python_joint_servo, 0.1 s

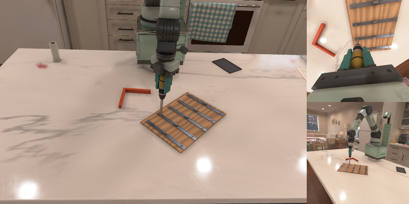R joints -7 39 -6 113 7 29 39, 446 -15 155, 1 0 -100, 68 73 0, 31. Camera 1155 -93 649, -78 5 -62, 3 100 4
arm.servo_j([-0.119, 0.673, -0.105, 1.967, 0.124, 0.506, 0.678])
arm.gripper.move(0.031)

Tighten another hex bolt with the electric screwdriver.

arm.servo_j([-0.116, 0.679, -0.103, 1.973, 0.125, 0.490, 0.675])
arm.gripper.move(0.000)
